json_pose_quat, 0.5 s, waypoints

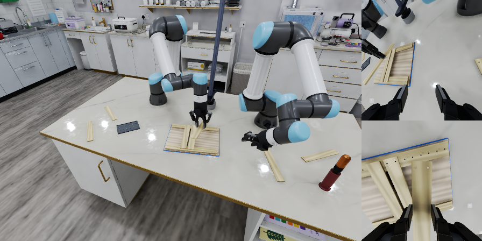R 379 49 118, 17 11 -98, 1 99 11, 36. L 456 333 141, -41 -55 -73, -25 84 -48, 54. Camera 1223 292 805, -73 -32 -60, -39 92 -3
{"right": {"position": [0.379, 0.049, 0.118], "rotation": [0.085, 0.008, 0.995, 0.056], "gripper": 0.036}, "left": {"position": [0.456, 0.333, 0.141], "rotation": [0.240, 0.064, -0.928, 0.277], "gripper": 0.054}}

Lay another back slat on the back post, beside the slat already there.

{"right": {"position": [0.365, 0.047, 0.059], "rotation": [0.006, -0.115, 0.992, -0.051], "gripper": 0.032}, "left": {"position": [0.422, 0.435, 0.105], "rotation": [0.061, 0.155, -0.984, 0.060]}}
